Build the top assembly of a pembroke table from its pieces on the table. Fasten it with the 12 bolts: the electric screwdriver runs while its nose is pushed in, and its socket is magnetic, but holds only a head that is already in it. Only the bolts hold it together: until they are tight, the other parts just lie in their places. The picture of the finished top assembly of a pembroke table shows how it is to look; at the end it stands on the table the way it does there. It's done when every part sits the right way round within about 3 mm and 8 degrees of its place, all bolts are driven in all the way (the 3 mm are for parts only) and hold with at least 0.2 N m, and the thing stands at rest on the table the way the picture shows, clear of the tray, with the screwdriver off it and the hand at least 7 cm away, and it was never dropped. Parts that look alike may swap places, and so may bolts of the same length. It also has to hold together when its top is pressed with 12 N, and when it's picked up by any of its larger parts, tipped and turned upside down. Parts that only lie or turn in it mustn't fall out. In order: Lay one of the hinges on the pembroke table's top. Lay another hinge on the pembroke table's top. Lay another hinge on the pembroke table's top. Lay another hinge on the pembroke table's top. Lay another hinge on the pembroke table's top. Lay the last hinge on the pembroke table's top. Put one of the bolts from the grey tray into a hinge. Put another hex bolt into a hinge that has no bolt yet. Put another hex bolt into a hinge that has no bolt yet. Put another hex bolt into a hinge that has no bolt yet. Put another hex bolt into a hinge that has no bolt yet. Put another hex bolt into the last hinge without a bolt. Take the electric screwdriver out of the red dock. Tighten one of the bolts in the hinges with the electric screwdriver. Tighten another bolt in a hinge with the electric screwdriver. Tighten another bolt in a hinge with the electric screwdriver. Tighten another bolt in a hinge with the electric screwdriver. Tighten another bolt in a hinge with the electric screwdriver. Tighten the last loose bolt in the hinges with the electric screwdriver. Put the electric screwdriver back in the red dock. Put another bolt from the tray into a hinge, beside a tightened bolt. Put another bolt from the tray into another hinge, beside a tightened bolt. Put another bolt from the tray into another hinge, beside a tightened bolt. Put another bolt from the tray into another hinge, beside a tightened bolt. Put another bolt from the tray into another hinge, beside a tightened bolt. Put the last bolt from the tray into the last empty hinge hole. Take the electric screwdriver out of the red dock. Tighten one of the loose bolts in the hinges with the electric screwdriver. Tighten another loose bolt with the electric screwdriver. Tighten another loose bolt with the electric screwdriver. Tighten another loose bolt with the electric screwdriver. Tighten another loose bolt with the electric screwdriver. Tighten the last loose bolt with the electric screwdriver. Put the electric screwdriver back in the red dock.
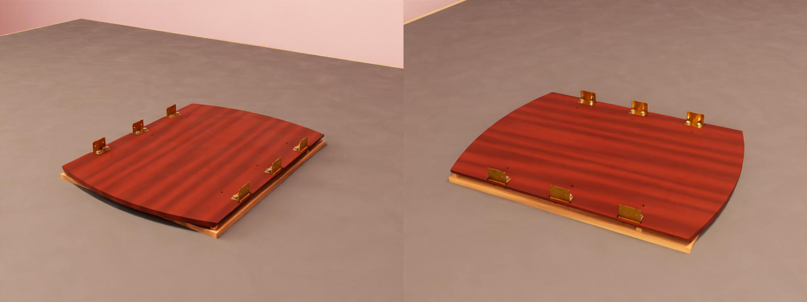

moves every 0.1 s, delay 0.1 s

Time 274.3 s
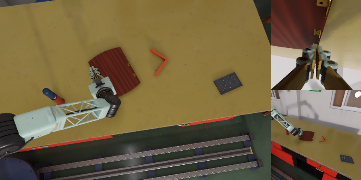C572 R434798376461551577411501454000e387679269

hold
hold
hold
R500501500499500500500
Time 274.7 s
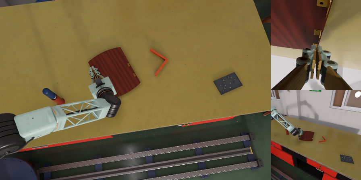C572 R434798376461551577411501454000e387679269

hold
hold
hold
hold
hold
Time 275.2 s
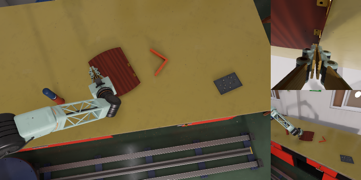C572 R434798376461551577411501454000e387679269

hold
hold
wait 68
R500501500500500500514
R500501500500500500505
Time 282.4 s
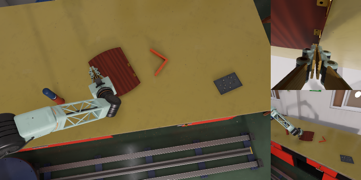C572 R434798376461551577411501454009e387679269

hold
hold
R500499500
R500496499
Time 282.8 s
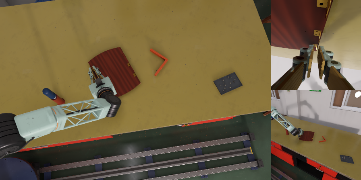C572 R434798376461551577411501454011e387679269

R501491498
R501484497499500500500
R501482494498501500500
R500484488495502501500
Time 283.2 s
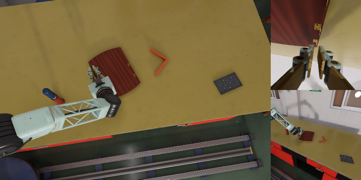C572 R434793375461551577411500455011e386677268

R498488480492503502525
R494489471488505503500
R491489463485506503500
R489490460483507503500
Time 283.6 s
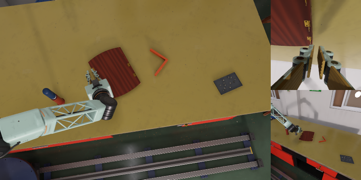C572 R433788365465559572408492462017e383665264

R488493460482507503500
R485493461482507502500
R482494462481507501500
R479495462481507501500
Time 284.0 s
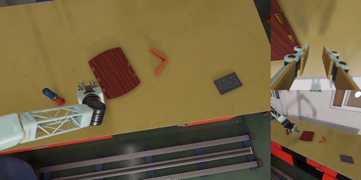C572 R427785348471573562405482476036e374647258

R478497463481507501500
R476498463481507500500
R472499465481506499500
R470500465481507498500
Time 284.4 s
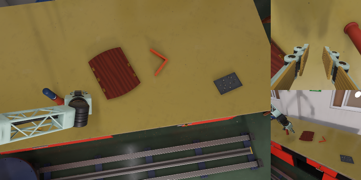C572 R416784331478587545403478495036e360628254

R469502465482507498500
R466501464483507498500
R465502463484507497500
R463503465484506496500
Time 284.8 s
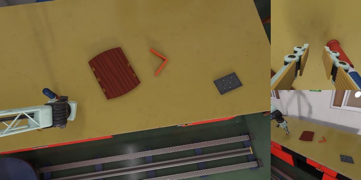C572 R404784318485594531402481509036e350618253

R461505467485506496500
R460506469486505496500
R458507469487504496500
R456510472489503497500
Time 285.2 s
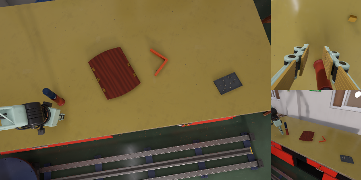C572 R388786304494599515403491521036e337608253

R454511475490503497500
R453513477491502498500
R456513481492501498500
R463513486494500499500
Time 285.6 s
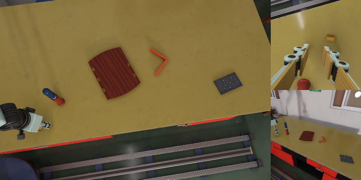C572 R367792293500600504403499526036e325602256

R473513492
R486514495497500501500
R495515497
R499516499
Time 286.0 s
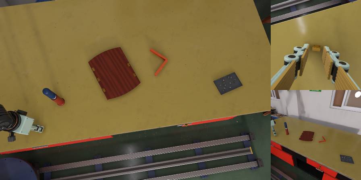C572 R360797290501600500403501526036e324603259

R500513500
R500509500
R500504500
R500501500
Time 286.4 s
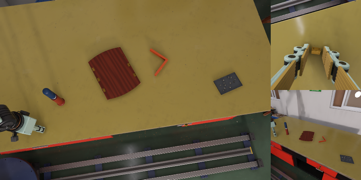C572 R360802290500600500403500526036e327607263

hold
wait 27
R499501499
R499502499500499500464
hold
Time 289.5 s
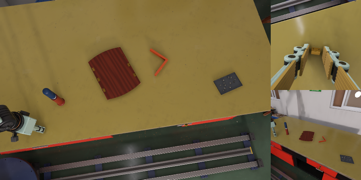C572 R360802290500600500403500526036e328607263

hold
hold
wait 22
R500499500
R500496500
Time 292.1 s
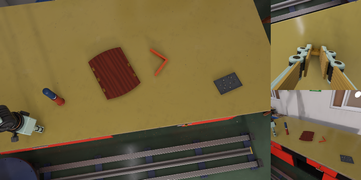C572 R360802290500600500403500525022e328607263

R500492500
R500488500
R500488500500497500500
R500493499500492500500
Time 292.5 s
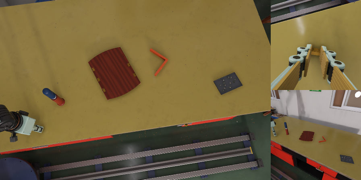C572 R360799290500600500403500525022e326605261

R501497499500488500500
R501500500500485500500
R500500501500483500500
R500500501500482500500
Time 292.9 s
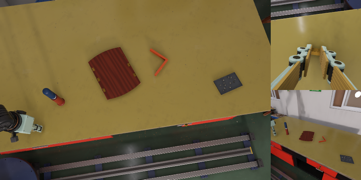C572 R360797290500600500400500509022e325604260

R500500500500482500500
R500500500500483500500
R501501500500486500500
R501502500500490500500
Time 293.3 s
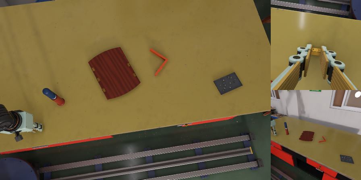C572 R360797290500600500401500483022e325604260

R500504499501495500500
R500508499
R500509499
R500508501500500500500
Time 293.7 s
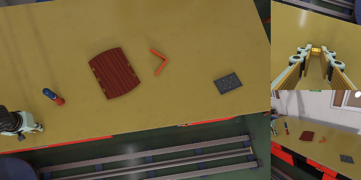C572 R360799290500600501404501474022e326605261

R500504500
hold
hold
hold
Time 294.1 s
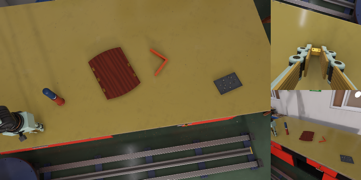C572 R360801290500600501404500474022e328606262

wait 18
R500502501499499500500
R500504501
R500504501
hold
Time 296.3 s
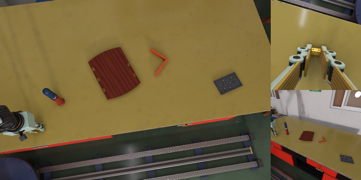C572 R360802290500600500404500473022e328607263

hold
hold
hold
R500501500
hold
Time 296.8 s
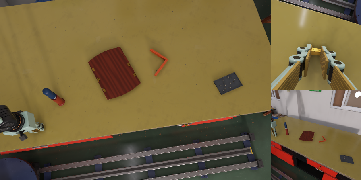C572 R360802290500600500404500473022e328607263

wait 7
R500501500500500500515
R500501500500500500514
hold
hold
hold
